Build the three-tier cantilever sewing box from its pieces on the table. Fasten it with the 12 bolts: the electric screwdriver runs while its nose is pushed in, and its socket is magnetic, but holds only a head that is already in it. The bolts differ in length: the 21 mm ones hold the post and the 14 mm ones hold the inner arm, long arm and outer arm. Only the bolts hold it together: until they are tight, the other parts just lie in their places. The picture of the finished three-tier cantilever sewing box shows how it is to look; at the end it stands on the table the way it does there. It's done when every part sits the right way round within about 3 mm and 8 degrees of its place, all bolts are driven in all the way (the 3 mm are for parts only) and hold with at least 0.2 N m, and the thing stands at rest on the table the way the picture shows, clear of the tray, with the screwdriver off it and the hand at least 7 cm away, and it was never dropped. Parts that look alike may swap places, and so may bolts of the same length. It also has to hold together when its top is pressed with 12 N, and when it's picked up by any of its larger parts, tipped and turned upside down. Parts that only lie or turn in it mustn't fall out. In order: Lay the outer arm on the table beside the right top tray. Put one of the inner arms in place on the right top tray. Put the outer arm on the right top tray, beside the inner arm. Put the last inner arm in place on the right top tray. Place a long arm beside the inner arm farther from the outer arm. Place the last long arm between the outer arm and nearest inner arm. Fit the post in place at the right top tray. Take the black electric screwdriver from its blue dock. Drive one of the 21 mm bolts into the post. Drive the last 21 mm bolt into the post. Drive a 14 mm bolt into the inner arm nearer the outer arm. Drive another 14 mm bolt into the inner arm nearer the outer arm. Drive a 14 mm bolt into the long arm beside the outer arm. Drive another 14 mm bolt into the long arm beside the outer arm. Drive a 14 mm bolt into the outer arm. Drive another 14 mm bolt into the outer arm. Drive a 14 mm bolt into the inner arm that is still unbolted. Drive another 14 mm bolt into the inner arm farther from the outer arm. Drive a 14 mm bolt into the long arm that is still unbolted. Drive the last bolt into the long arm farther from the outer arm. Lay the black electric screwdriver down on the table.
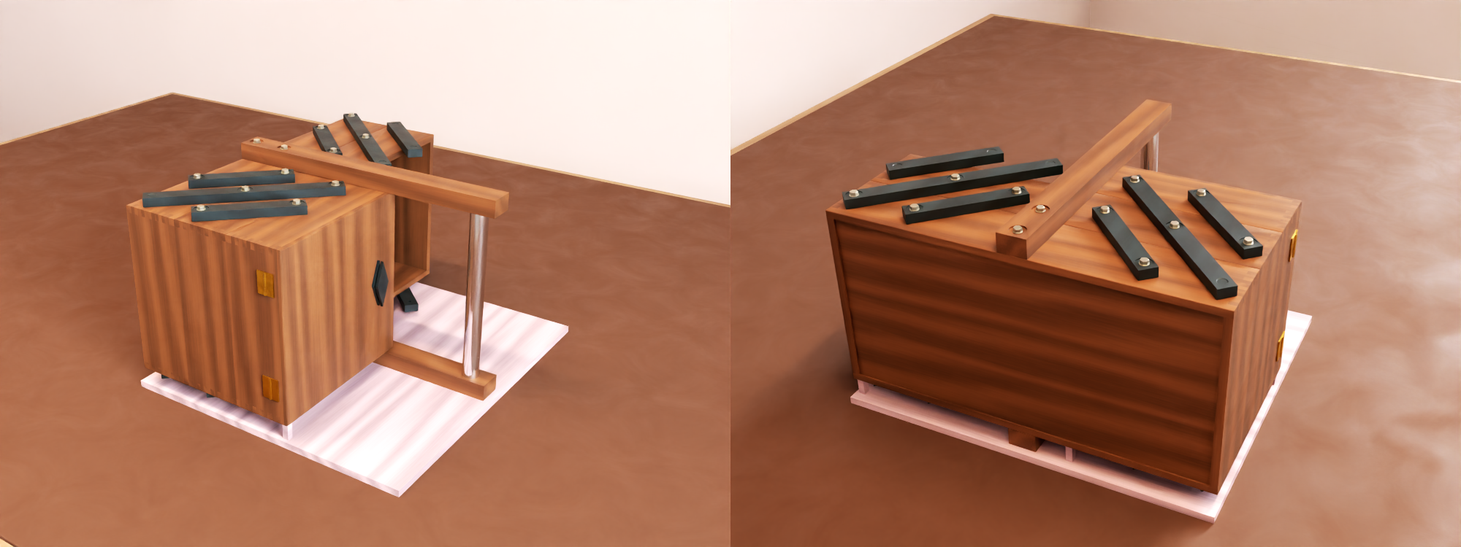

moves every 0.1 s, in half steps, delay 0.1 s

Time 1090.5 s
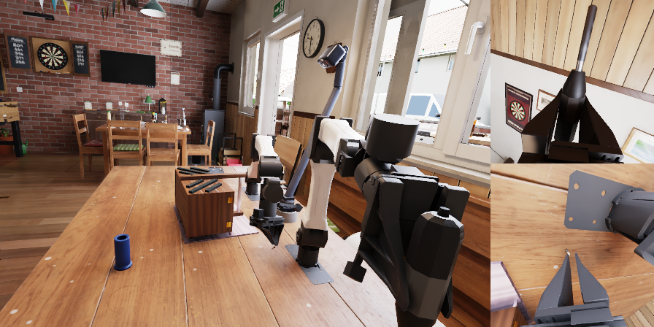C514 R536612439503594467569474433012 L541543298488519403599501488034

R489522505505460527500
R493522507506466525500
R497522506
R499520506505484511500
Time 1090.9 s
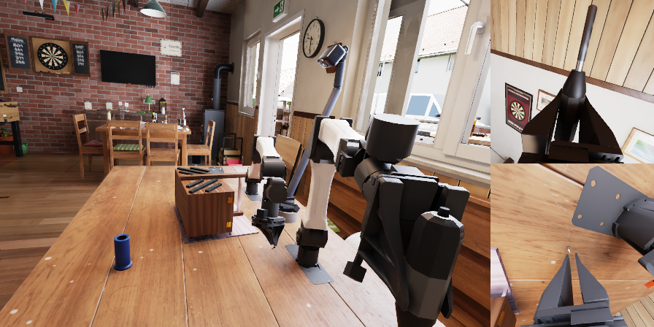C514 R535613439499594467580481443012 L541543298488519403599501488034

hold
hold
hold
hold
hold
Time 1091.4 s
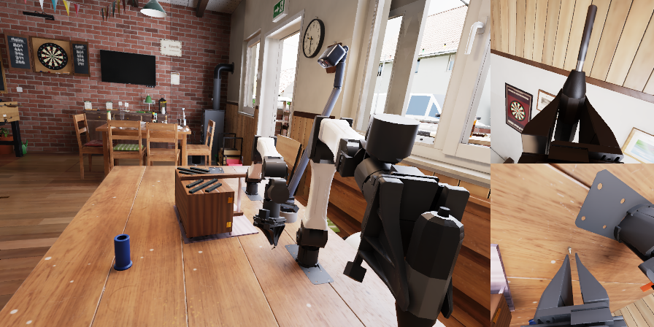C514 R536613439498594467582483446012 L541543298488519403599501488034

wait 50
R498520502506502505500
R494524501506508505500
R492528501506514503500
R494528501
R494528501
R496528502506508503500
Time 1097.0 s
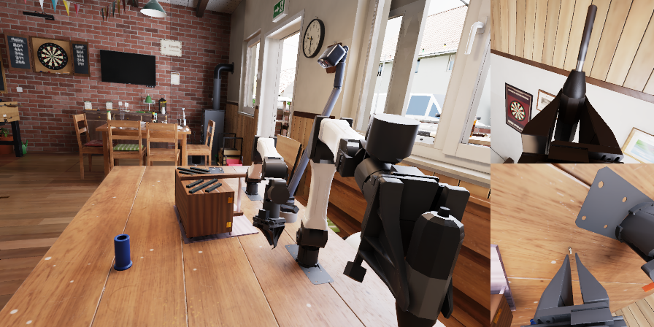C514 R535614439497595468581483443012 L541543298488519403599501488034

hold
hold
hold
hold
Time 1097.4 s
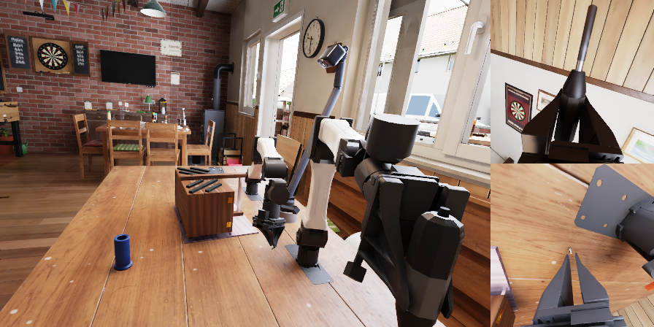C514 R535614439496595468580483442012 L541543298488519403599501488034

R498522502
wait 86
R498520502
R498514502504502500500
R498508502502502500500
R498506502
hold
R500506502
hold
hold
hold
hold
hold
hold
hold
hold
hold
R498510504502498498500
R495520506506494497500
R495522508507488493500
R497518506
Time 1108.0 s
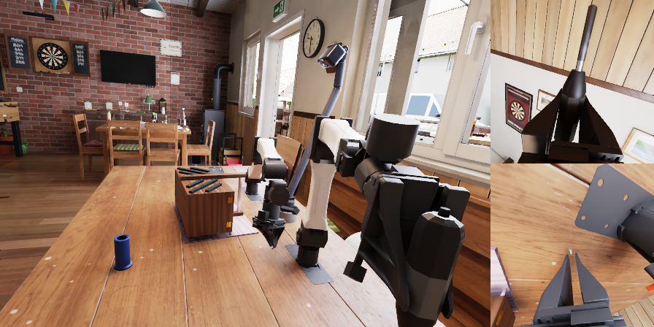C514 R535614439497595468580483443012 L541543298488519403599501488034

R496514504507488495500
R498514504506490497500
R500512502506490497500
hold
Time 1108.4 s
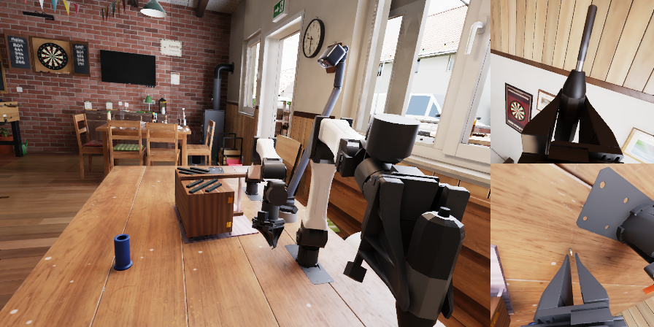C514 R534614439500595468582482446012 L541543298488519403599501488034

R500514504
R500516504506496499500
hold
R498518504
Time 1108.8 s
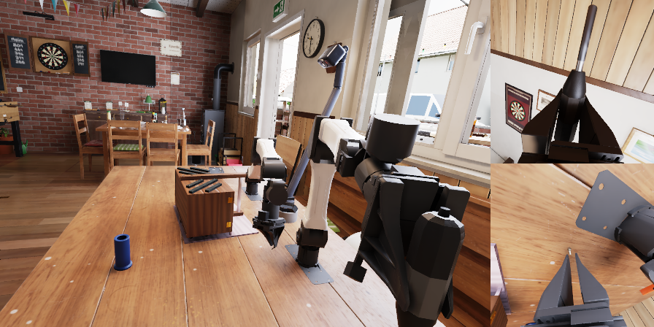C514 R535614439501595469583482447012 L541543298488519403599501488034

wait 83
R496520504504500500500
R492524503506502501500
R492528503
R492532503
R493538505508502501500
R491542507510502501500
R491544509
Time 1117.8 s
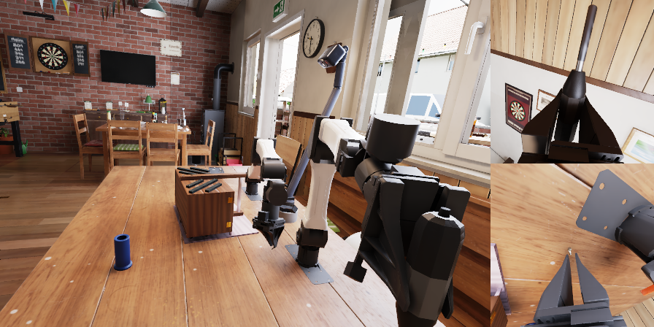C514 R535614439501595469583482447012 L541543298488519403599501487034

R491542509
hold
hold
hold
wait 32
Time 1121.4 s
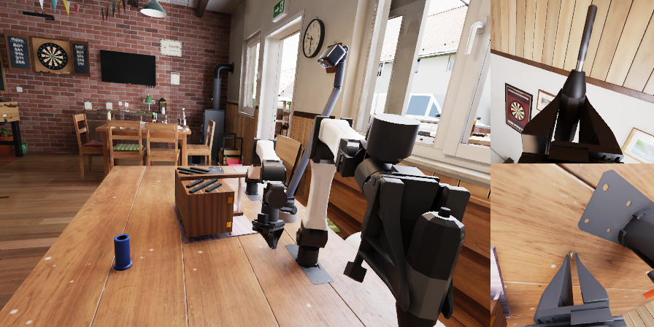C514 R535616439501595470583483446012 L541543298488519403599501487034

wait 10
R491532507508502501497
hold
hold
hold
hold
hold
R493530507508502501503
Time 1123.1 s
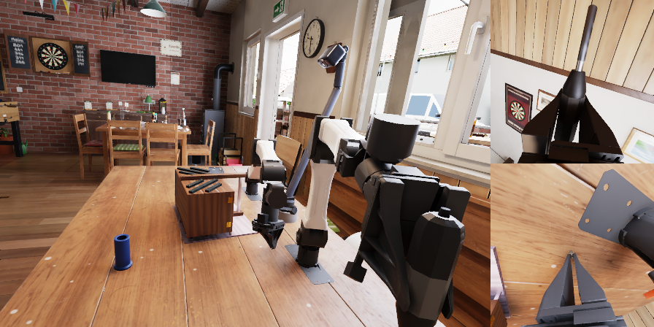C514 R534616439501596470583483446007 L541543297488519403599501487034

R493530507508502501492
hold
hold
hold
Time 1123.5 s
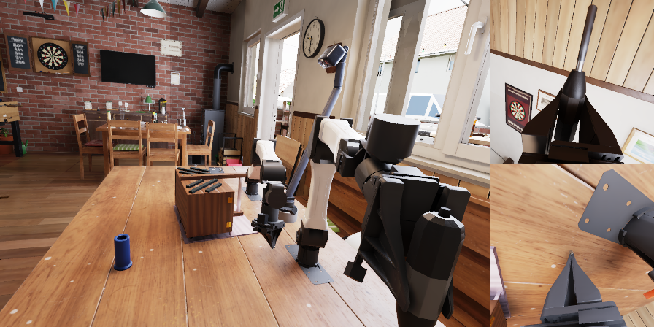C514 R535616439501595470583482446001 L541543297488519403599501487034

hold
hold
hold
hold
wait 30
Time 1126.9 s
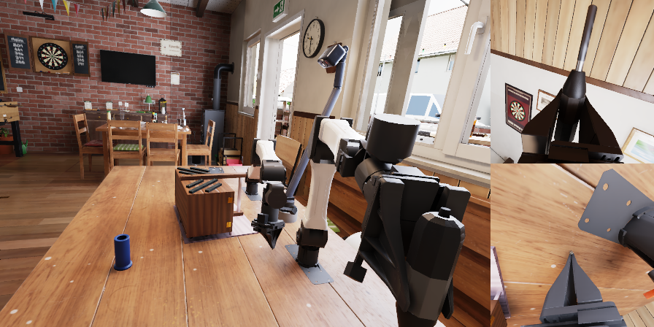C514 R534616439501595470583482446001 L541543297488519403599501487034

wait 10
R491504507504500502500
R487452505496496500500
R479422512492490501500
R465424533495482508500
R452430556497476512500
R448442577498470516500
R447462589498466516500
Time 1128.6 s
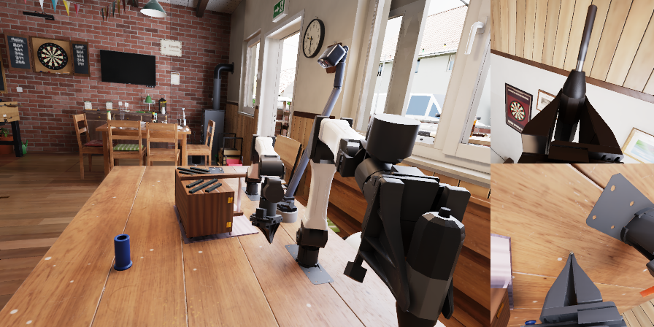C514 R530610445500596472586485452001 L541543297488519403599501487034

R451480586496464518500
R458490582492460517500
R468494583490458517500
R478492582486456515500
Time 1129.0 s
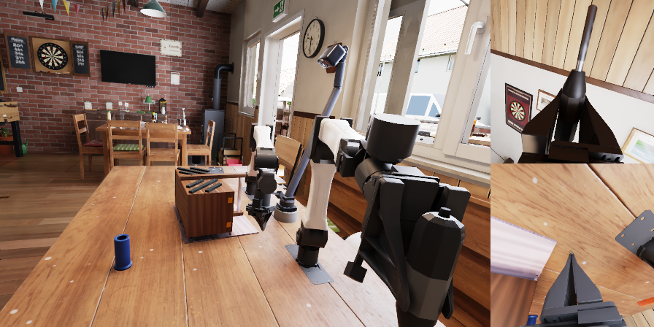C514 R526610461499597476593493465001 L541543297488519403599501487034

R486488583486460515500
R493490574485464513500
R496498558485472511500
R500516540489480507500
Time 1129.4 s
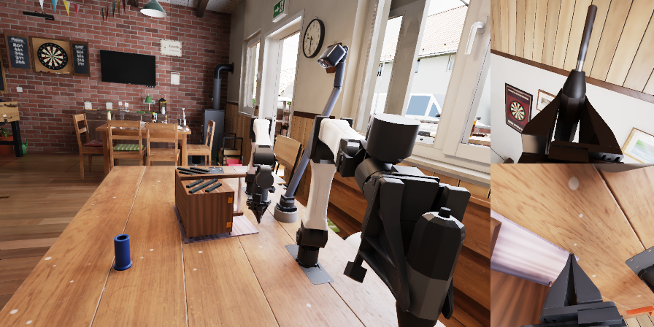C514 R524611475498597475598496480001 L541543297488519403599501487034

R502540522495486506500
R501554508500490504500
R500550502
R498542498
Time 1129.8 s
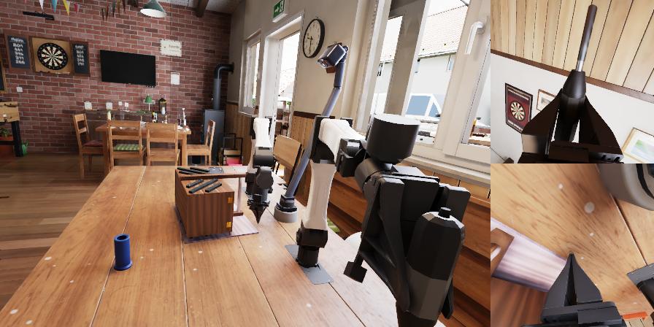C514 R524615479499597474599497484001 L541543297488519403599501487034

R500534500502496504500
hold
hold
hold
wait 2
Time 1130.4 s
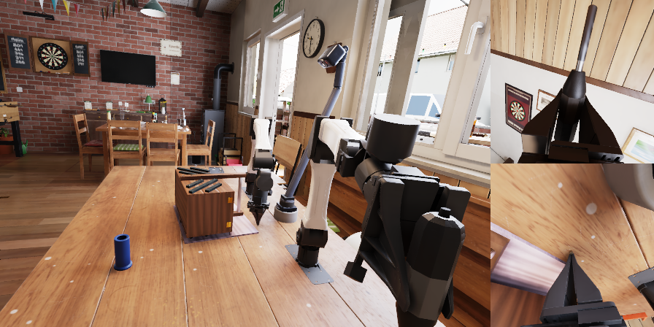C514 R524617479498596474599497484001 L541543297488519403599501487034

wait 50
R500524502504496502514
R500524502504496502506
R500522502504496502497
hold
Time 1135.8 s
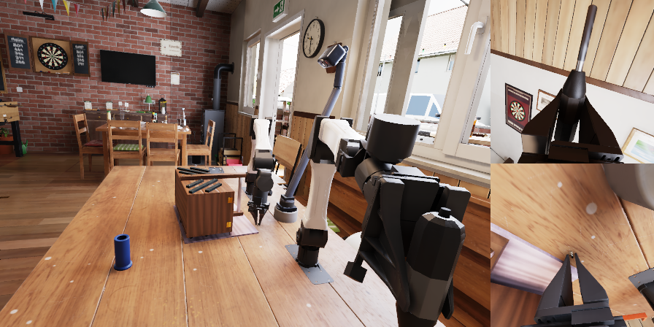C514 R524617478498597474599497484005 L541543297488519403599501487034

hold
R498502500498498502500
R498484498492496503500
R498474498490496501500
R500470498490496501505
R500476498500496498500
